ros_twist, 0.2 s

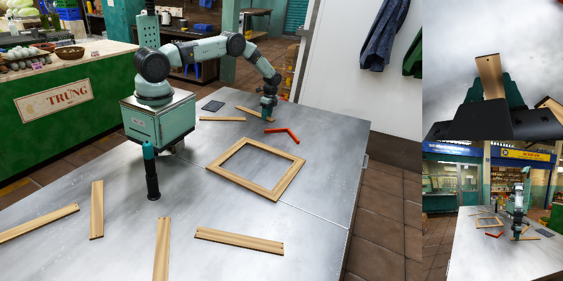R 298 526 18, 0 0 -100, -20 -98 0, 38. Camera 711 -725 649, -45 72 -53, 84 54 2

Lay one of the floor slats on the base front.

twist: {linear: {x: 0.009, y: -0.020, z: 0.102}, angular: {x: 0.00, y: 0.00, z: 0.00}}
gripper: {position: 0.028}
